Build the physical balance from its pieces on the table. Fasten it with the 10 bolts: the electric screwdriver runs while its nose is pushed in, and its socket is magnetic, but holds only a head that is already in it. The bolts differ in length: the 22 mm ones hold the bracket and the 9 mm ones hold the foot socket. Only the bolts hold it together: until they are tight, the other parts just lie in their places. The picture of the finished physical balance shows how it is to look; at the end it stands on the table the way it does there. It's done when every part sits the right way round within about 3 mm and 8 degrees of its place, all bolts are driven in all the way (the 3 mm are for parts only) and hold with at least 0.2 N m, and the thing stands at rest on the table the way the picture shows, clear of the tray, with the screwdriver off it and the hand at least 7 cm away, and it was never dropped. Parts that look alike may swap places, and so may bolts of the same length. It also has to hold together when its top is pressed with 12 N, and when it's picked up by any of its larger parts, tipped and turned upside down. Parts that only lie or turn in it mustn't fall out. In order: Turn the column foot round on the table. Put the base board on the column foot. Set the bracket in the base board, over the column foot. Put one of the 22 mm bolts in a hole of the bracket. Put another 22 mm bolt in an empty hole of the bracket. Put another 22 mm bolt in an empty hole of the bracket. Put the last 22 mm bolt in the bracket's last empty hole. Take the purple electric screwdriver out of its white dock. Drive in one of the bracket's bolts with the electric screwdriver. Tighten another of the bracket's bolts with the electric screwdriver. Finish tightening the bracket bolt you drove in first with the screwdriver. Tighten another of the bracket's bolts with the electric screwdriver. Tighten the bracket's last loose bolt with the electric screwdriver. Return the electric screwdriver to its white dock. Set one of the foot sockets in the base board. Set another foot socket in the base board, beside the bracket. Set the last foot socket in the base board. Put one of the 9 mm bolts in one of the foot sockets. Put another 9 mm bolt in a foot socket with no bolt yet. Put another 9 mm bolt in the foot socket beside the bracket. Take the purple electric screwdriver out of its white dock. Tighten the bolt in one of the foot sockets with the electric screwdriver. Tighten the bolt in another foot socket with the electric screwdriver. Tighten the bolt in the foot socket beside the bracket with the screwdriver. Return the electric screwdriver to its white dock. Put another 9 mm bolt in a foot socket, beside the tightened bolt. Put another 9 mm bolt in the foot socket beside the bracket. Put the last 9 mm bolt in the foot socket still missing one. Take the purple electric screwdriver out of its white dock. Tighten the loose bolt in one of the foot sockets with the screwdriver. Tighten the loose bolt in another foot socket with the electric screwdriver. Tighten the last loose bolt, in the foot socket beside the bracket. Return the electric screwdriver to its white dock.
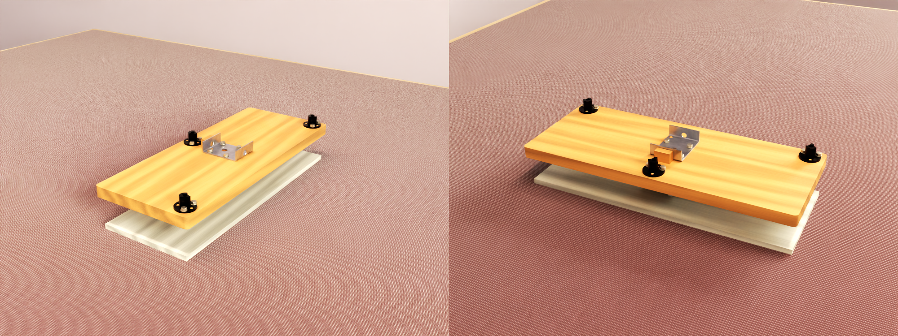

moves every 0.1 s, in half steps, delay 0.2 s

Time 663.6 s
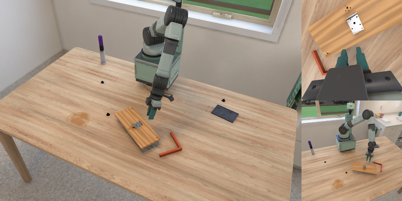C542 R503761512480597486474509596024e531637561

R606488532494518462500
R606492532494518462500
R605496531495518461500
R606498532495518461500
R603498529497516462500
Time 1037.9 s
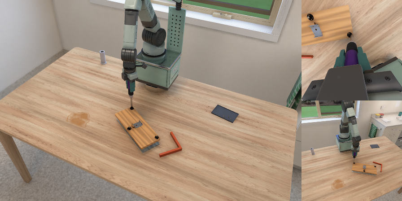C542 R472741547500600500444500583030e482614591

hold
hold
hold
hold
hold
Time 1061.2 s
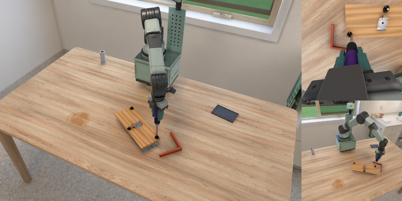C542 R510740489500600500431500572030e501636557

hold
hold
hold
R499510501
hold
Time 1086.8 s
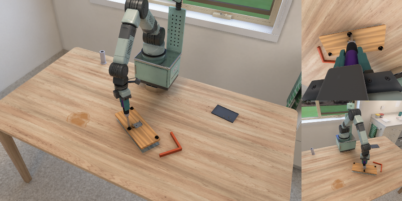C542 R467740508512599493447513584030e483628568

R468514520483500474500
R474514517485500478500
R478512515486502482500
R485508511490502488500
R490502505495500493500
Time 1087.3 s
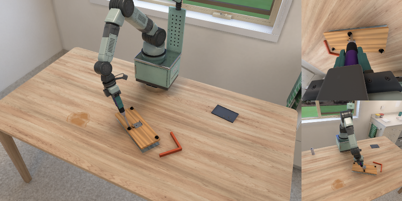C542 R459743513534592479453536581030e463631577

R496494502
R496488502499500499500
R497484503
R494484503
R496488502
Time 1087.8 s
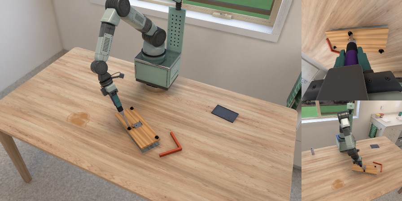C542 R457742514538589476455541579030e458632581

hold
hold
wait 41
R497486503
R493468507
R481448521501502501500
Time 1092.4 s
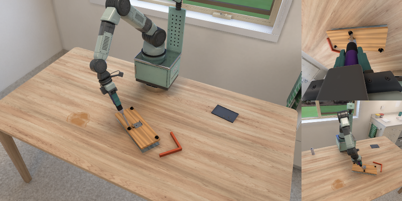C542 R456740514538589476455541579030e458631582

R465440538503502503500
R452438556502502504500
R442444569502502504500
R440454578504502504500
R440464581504502504500
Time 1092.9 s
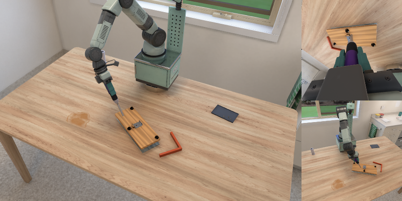C542 R448727524536590476455539580030e462624590

R443470583504502504500
R440472592506504505500
R443474592505504507500
R447478590505502507500
R450482593506502505500
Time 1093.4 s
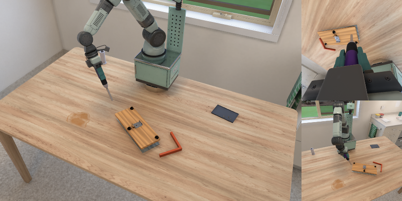C542 R432718546531593479456534583030e464617602

R452482594506504505500
R456484595503504506500
R458486597505502507500
R459488601505502507500
R463488599506502505500
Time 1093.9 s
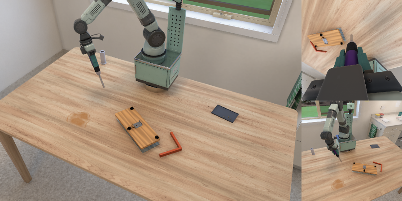C542 R420714571525595481456528585030e466614611

R465490604506504505500
R468492603506504505500
R469492605505504507500
R474494603506502508500
R476496606506502508500
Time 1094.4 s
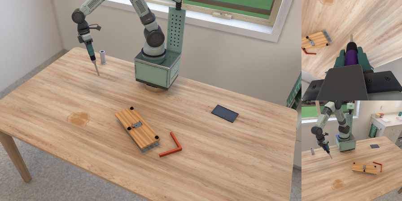C542 R410711597519597485457522588030e467612619

R481498607506502505500
R483498604506502505500
R486500604506504505500
R486502607505504507500
R488502608505502507500
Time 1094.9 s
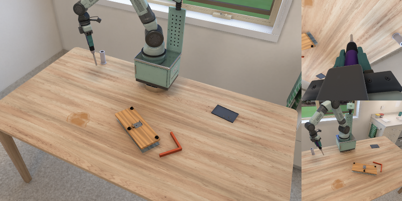C542 R405711625513599490458515590030e467612626

R492502609506502505500e495504536
R495504606506502505500
R499508608506502505500
R502510605505502507500
R506510606505502507500
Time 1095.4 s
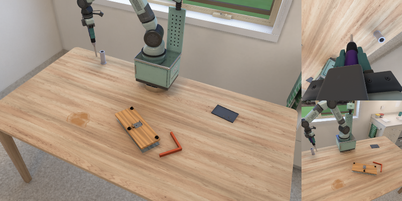C542 R402712653507600494459509591030e466613634

R509512606506504505500
R515518606506502505500
R516522598506502505500
R515526581504502504500
R513528557
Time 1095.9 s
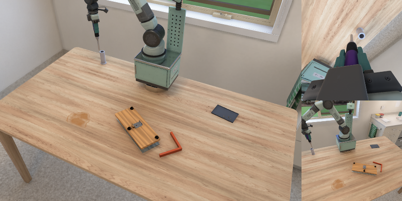C542 R405716681502600498461503592030e463616643

R507524534501500501500
R502510513
hold
hold
R500498500
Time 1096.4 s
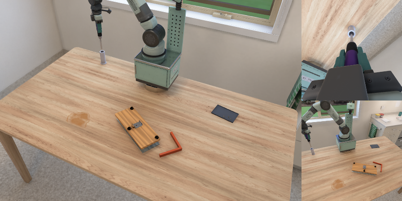C542 R407722692500600500462500592030e460619649

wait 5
R500512500
R500536500
R501560499
R500572500
R500578500
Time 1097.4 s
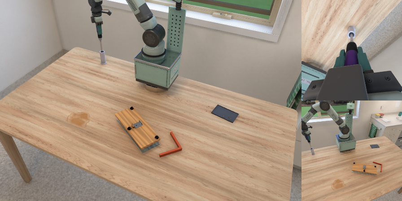C542 R407727692500600500462500592030e459620650

R500578500
R500566500
R501548501
R501528501
hold
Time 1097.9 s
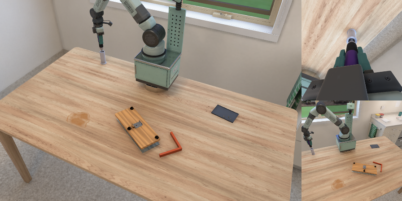C542 R407746692500600500462500592030e450628655

hold
R500498500
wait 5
R500500500
hold
R500502500
R500504500
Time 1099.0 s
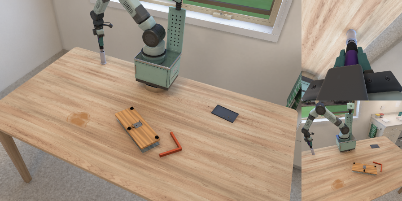C542 R407749692500600500462500592030e449630657

R499504499
R499504499
R499504499
R500506500
R500508500
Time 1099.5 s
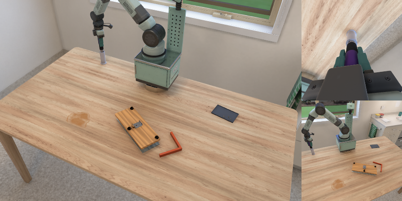C542 R407750692500600500462500592030e448631657

R500508500
hold
hold
hold
hold
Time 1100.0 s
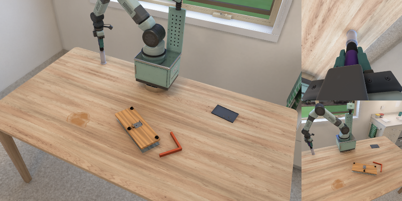C542 R407752691501600500462501592030e447632657

hold
hold
hold
R499502501500500503532
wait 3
R501500499
hold
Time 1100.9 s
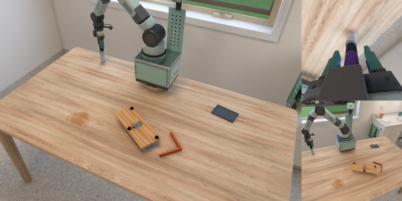C542 R407752692500600500462500592062e447632658

hold
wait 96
R500490500
R500472500
R500448500
R499422499
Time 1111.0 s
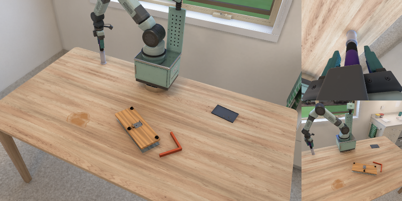C542 R407751691500600500462500592062e448631657

R500404497
R500400494501498499500
R495408476500492497500
R485430443501480496500
R478450415503472494500
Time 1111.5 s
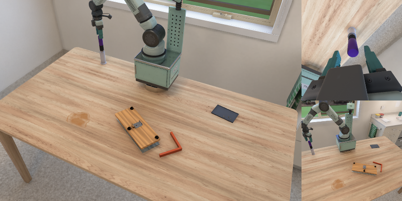C542 R407729690500600501461500592062e457622651

R477466406504468493500
R481474402504466493500
R484478399504466493500
R488480394507464493500
R491484397505464494500
